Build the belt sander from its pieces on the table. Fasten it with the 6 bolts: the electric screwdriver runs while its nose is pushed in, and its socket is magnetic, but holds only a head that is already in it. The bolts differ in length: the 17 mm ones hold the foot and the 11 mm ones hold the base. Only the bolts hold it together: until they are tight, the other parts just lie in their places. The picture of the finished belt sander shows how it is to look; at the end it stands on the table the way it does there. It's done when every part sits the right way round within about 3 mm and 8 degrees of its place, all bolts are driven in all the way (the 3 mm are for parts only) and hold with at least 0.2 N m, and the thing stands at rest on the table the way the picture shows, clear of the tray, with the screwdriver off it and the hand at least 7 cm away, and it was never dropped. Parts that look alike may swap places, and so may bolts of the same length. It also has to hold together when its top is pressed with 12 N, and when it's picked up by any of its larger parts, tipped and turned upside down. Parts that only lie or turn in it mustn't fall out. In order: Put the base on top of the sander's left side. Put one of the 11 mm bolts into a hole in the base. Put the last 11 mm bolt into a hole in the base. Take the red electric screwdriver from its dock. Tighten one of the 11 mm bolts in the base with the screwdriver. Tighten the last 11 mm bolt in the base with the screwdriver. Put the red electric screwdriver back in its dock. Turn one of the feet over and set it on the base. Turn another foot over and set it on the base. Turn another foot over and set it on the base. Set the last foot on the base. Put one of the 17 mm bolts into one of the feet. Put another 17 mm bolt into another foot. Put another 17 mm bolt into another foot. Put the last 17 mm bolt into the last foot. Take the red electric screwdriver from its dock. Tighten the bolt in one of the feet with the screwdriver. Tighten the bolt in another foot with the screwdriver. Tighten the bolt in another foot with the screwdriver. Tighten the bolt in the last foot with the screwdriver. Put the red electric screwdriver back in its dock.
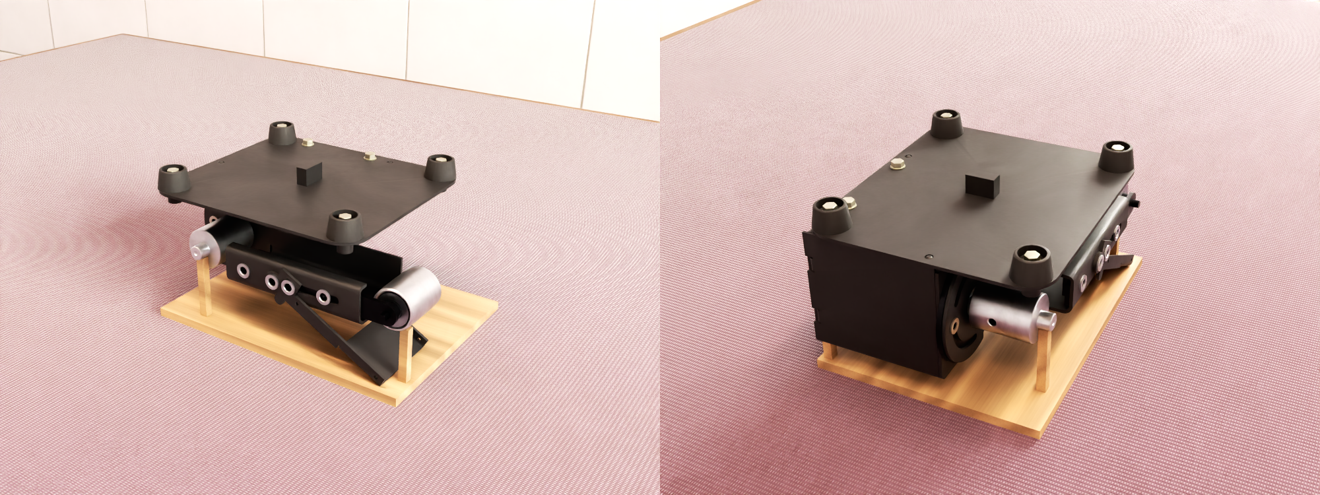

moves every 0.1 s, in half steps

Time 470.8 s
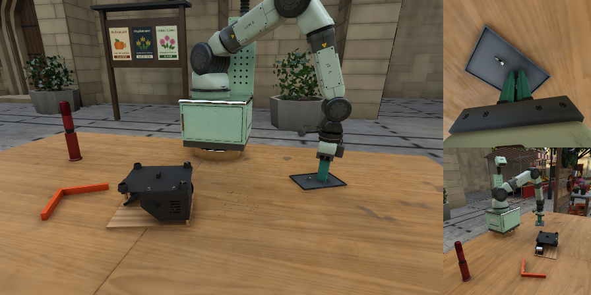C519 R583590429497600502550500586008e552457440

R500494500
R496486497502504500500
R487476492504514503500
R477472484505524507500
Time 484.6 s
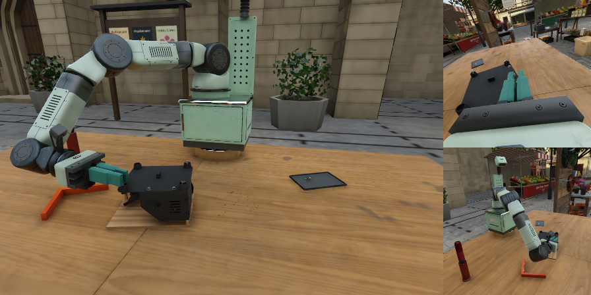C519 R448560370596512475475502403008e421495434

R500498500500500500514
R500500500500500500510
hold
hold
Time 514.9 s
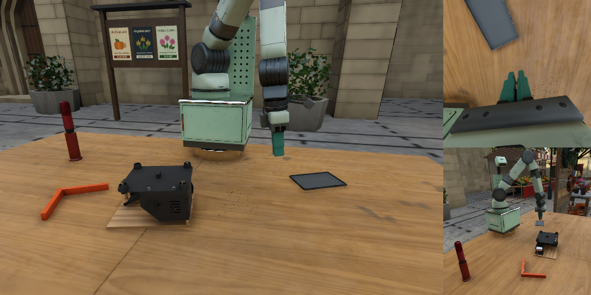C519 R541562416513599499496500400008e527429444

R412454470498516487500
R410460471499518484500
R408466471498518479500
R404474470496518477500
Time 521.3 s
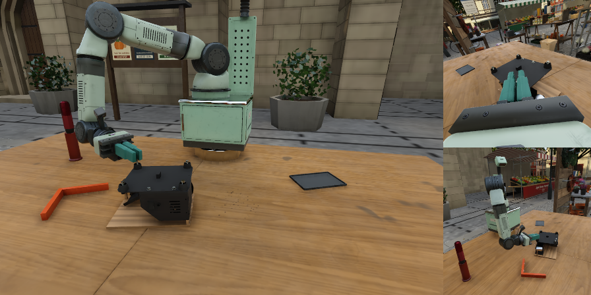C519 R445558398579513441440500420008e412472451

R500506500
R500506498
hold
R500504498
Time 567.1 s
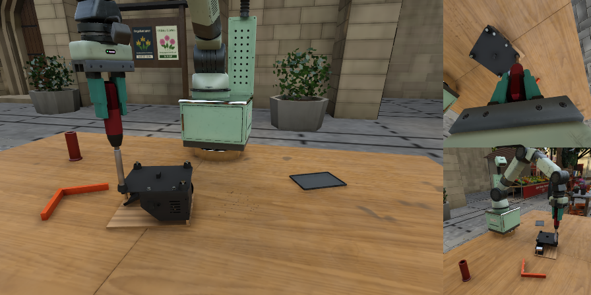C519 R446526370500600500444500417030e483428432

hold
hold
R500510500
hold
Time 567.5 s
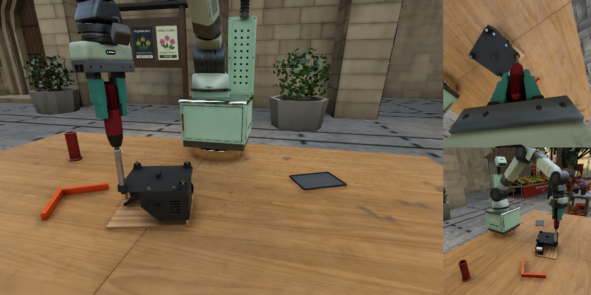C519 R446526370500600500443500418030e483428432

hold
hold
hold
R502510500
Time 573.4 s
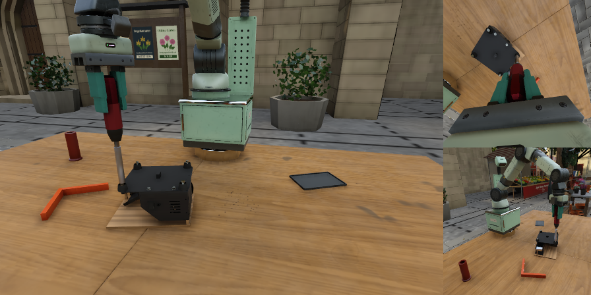C519 R446522370500600500444500417030e483427434

R561448511
R580460517
R588476518500498500500
R592498519
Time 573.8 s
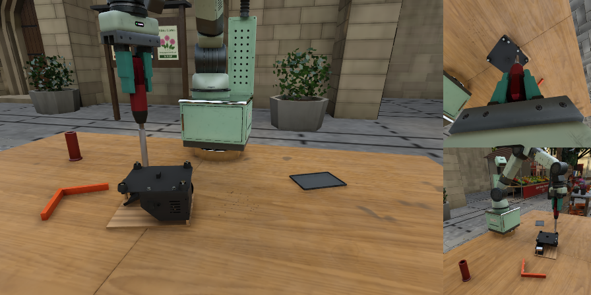C519 R461514374500600500444500417030e491420442

R594512517
R579520512
R566522508
R546520506500498498500
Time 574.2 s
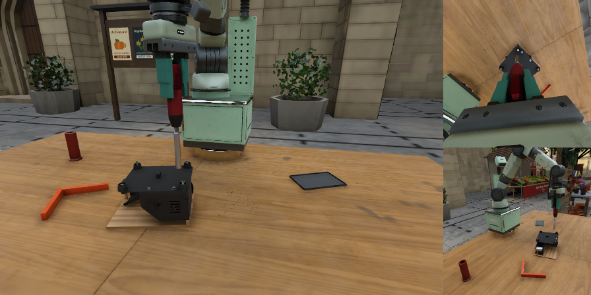C519 R476517376500600500445500417030e497419445

R528514505
R511506504
hold
R500498500
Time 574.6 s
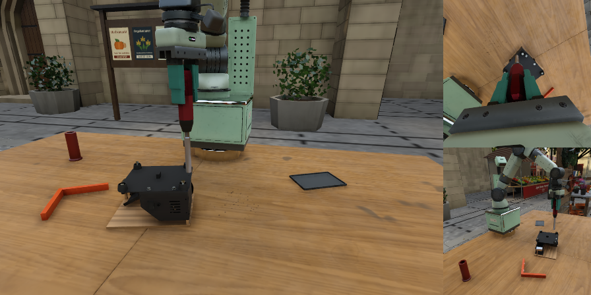C519 R482520377500600500446500416030e499419445

hold
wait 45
R499498496
R496500489
R491500482
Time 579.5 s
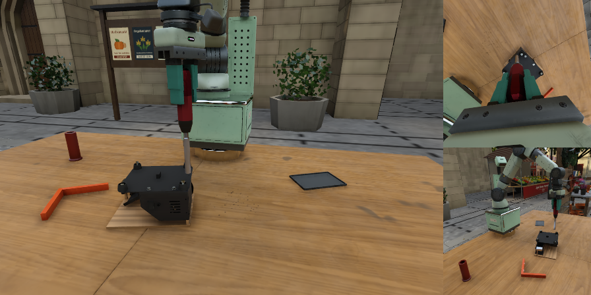C519 R481520376500600500446500416030e499419444

R488500479
R487500481
R493500484
R496500489
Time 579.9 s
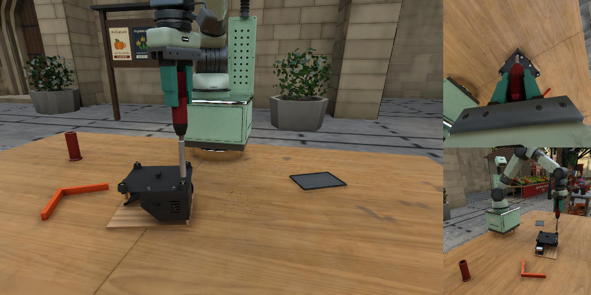C519 R479520372501600500446500416030e498421441

R499502496
R498506500
R500508500
R500506498
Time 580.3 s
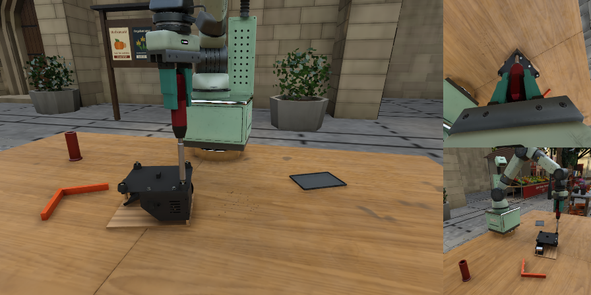C519 R479522372500600500446500416030e498422440

R502506500
hold
R502500500
R502500500
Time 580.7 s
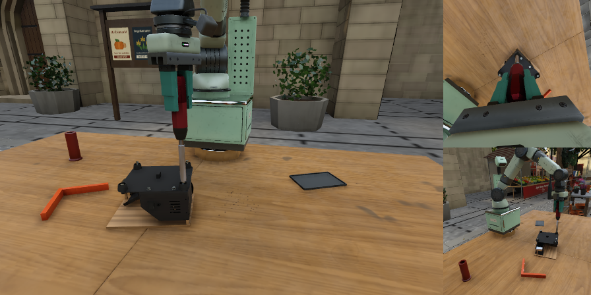C519 R479522372500600500446500416030e498422440

hold
hold
hold
hold
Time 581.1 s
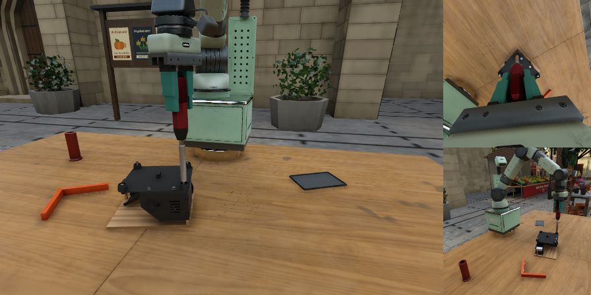C519 R479523372500600500446500416030e498422440

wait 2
R500502498
R500508498
R500512500
R500512500
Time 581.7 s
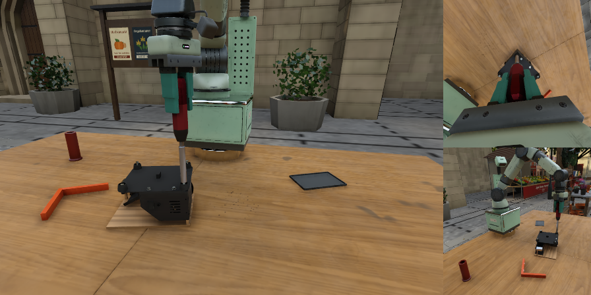C519 R479523372501600500446500416030e498423439

hold
R500508500500502502500
hold
R499510504
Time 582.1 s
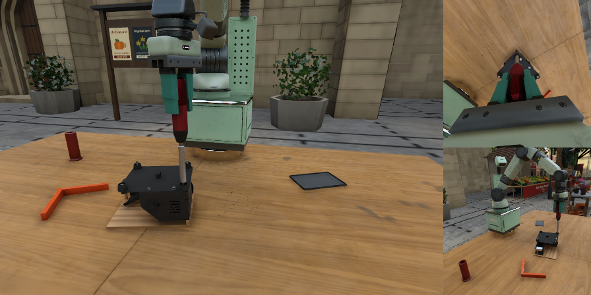C519 R479524371500600499445499416030e498423439

hold
hold
R502512502
hold
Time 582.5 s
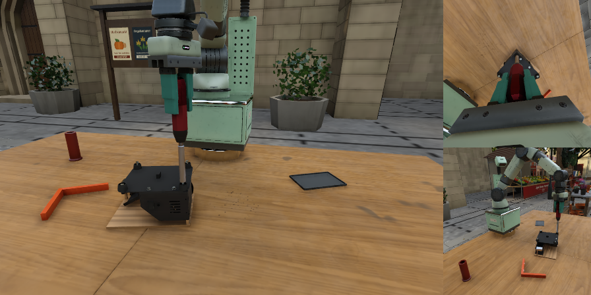C519 R479524371500600499445499416030e498423439

R502510502
hold
hold
hold
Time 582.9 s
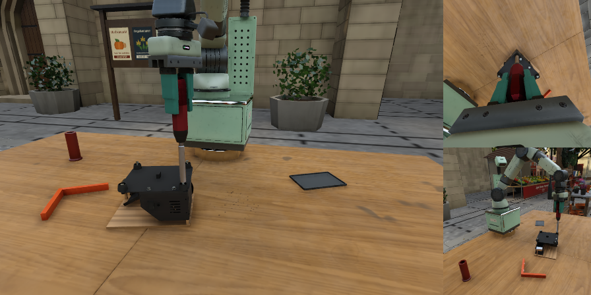C519 R479524371500600499445499416030e498423439

hold
hold
hold
hold
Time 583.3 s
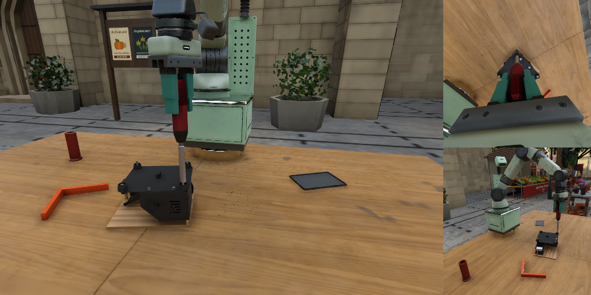C519 R479524371500600499445499416030e498423439

R500510502502502500500
hold
hold
R501510504500502498500
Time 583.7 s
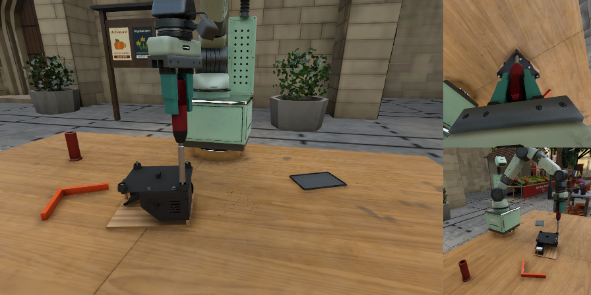C519 R479524371499600499445499417030e499423439

hold
hold
hold
R502512502
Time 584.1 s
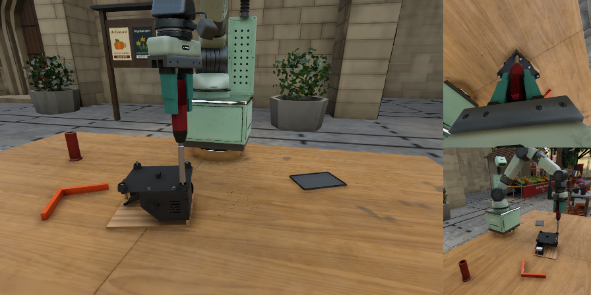C519 R479524371500600499444499417030e498423439

hold
R502510502
hold
hold
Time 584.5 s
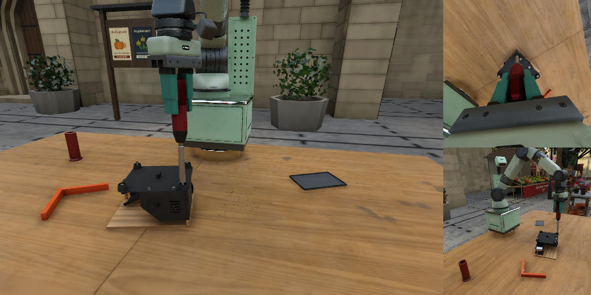C519 R479524371500600499444499417030e498423439

hold
hold
hold
hold
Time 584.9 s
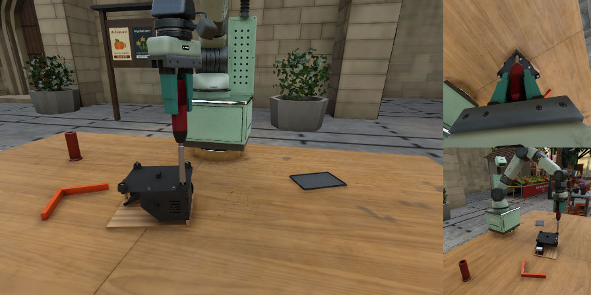C519 R479524371500600499444499417030e498423439

R502510502502502500500
hold
hold
hold
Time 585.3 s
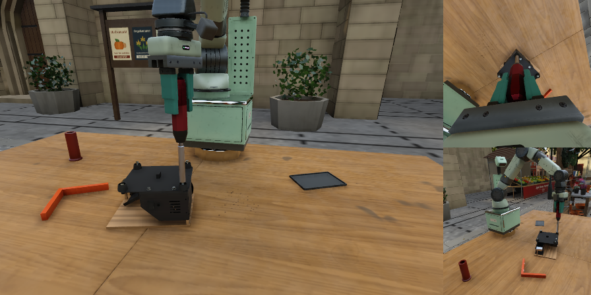C519 R479524371499600499443499418030e499423439

R501512504
hold
R501510504
R502510502502502498500
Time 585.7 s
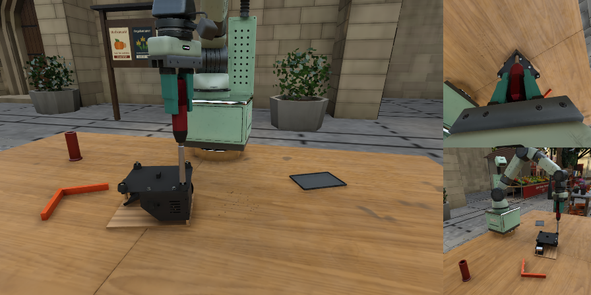C519 R479524371499600499444499417030e499423439

hold
hold
hold
R501512504
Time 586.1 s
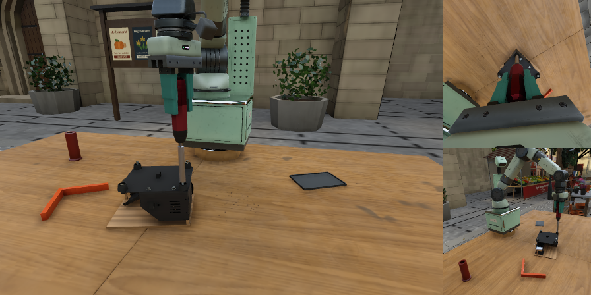C519 R479524371500600499443499418030e499423439

hold
R501510504
hold
hold
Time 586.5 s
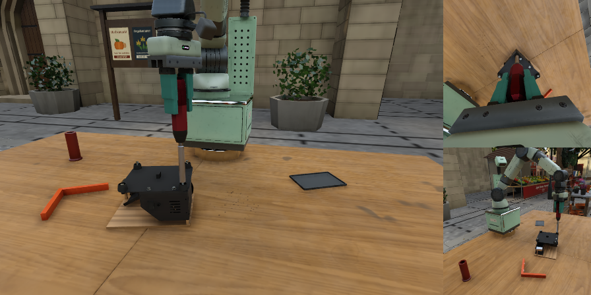C519 R479524371500600499443499418030e498423439

hold
hold
hold
hold
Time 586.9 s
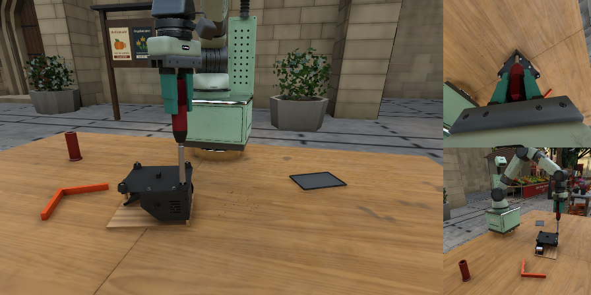C519 R479524371500600499443499418030e498423439

R502512502502502500500
hold
hold
R501510504
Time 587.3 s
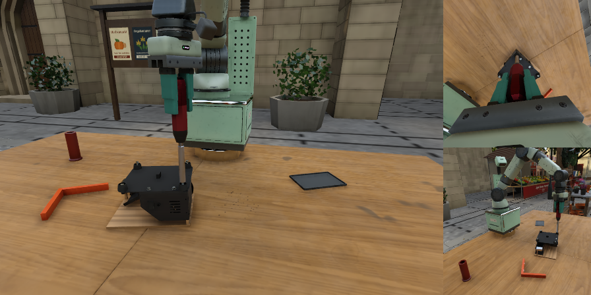C519 R479524371499600499442499418030e499423439

hold
hold
hold
hold
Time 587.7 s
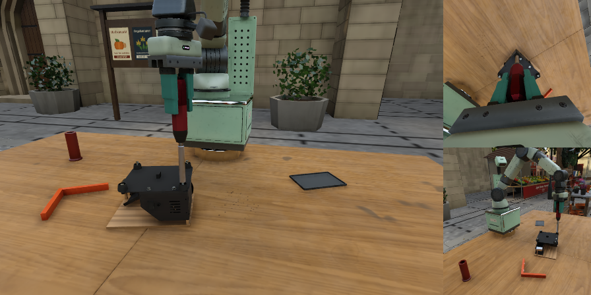C519 R479524371499600499442499418030e499423439

hold
hold
hold
R502508502
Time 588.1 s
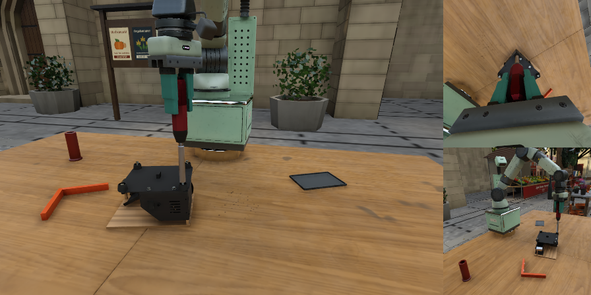C519 R479524371499600499442499418030e499423439

R502506502
R502504502
R501502504
R501502504
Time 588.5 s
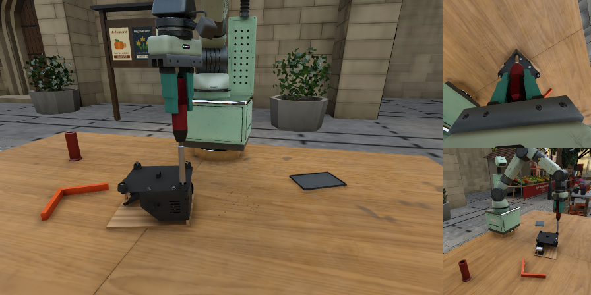C519 R479523371499600499442499418030e499423439

R502502502
R502502502
hold
hold
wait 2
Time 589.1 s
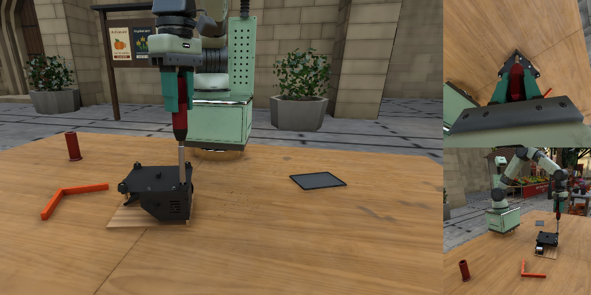C519 R479523371499600499442499418030e499422440

hold
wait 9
R500502502
R500496502
R502492502
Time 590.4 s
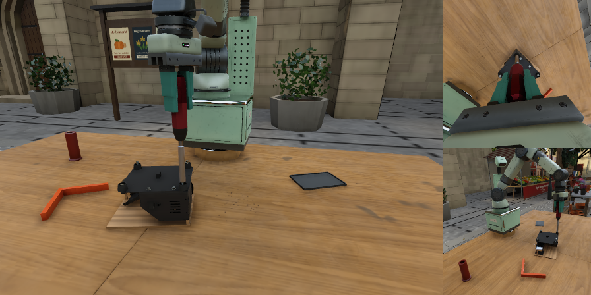C519 R479523372500600499442499418030e499422440

R504494503
R503498505
hold
R502500502
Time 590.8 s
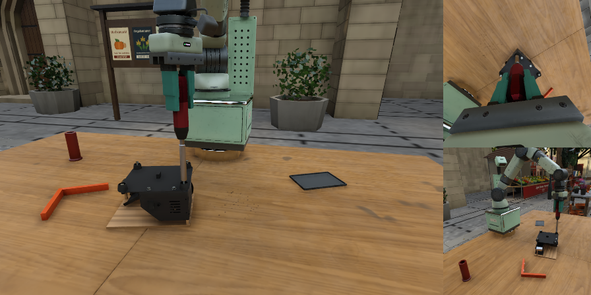C519 R480522372500600500442500418030e499422440

R502502500
hold
R500500500
hold
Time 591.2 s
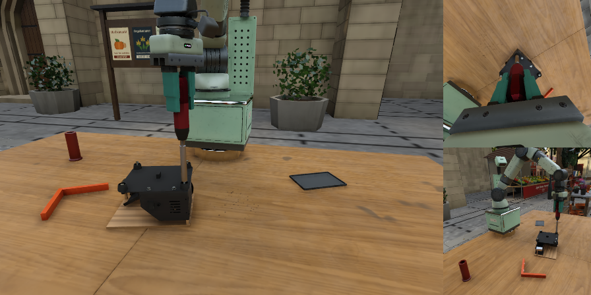C519 R480523372500600500442500418030e499422440

hold
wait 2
R500500500
R500504498
R499508496
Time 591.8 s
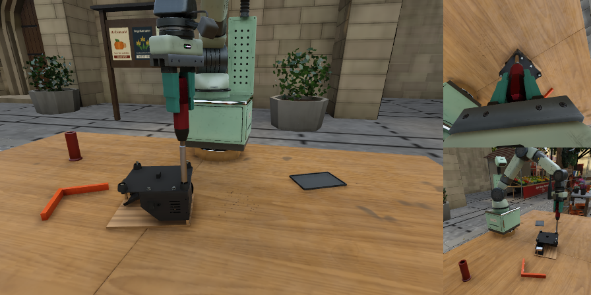C519 R480523372500600500442500418030e499422440

R498512498
hold
R500508500498502500500
hold
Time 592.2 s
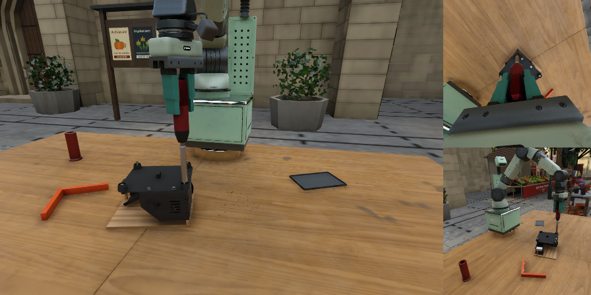C519 R480524372500600500442500419030e499423439

hold
R502508500
hold
R500510500
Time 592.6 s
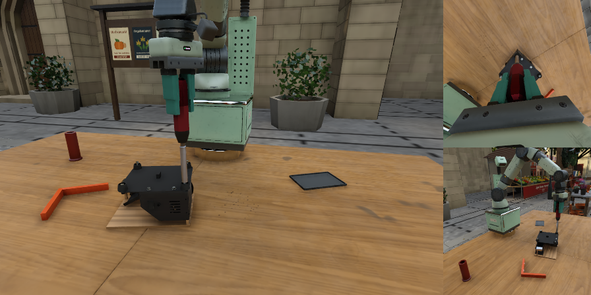C519 R480524372500600500442500419030e499423439

hold
hold
hold
R500506500500500500500
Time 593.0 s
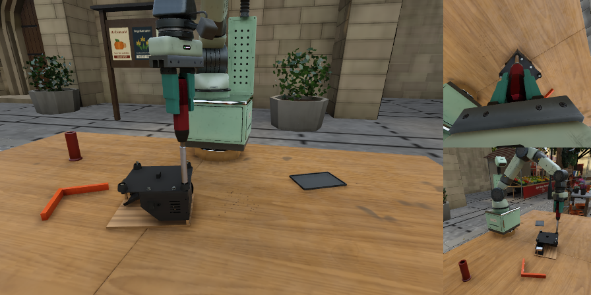C519 R480524372500600500442500419030e499423439

hold
hold
hold
hold
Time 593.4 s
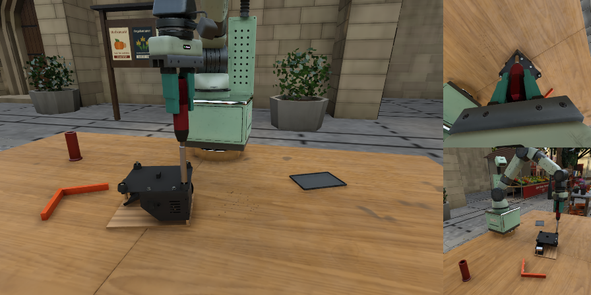C519 R480523372500600500442500419030e499423439

R502502502
hold
hold
R502504500
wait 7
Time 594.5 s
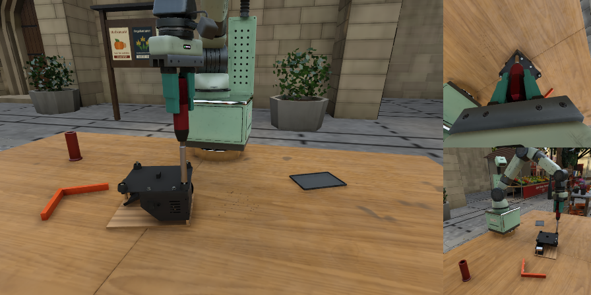C519 R480523372500600500442500419030e499423439

hold
hold
hold
hold
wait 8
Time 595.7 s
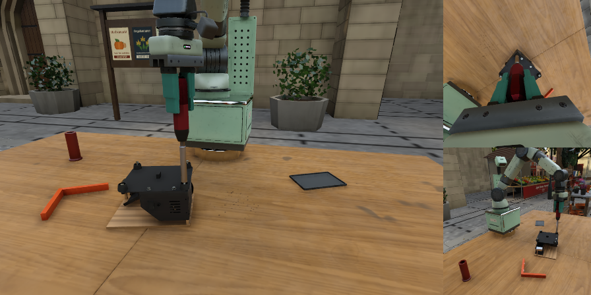C519 R480523372500600500442500419030e499423439

hold
hold
hold
hold
hold
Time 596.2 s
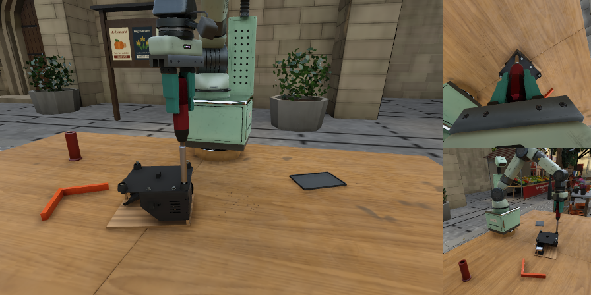C519 R480523372500600500442500419030e499423439

hold
hold
hold
hold
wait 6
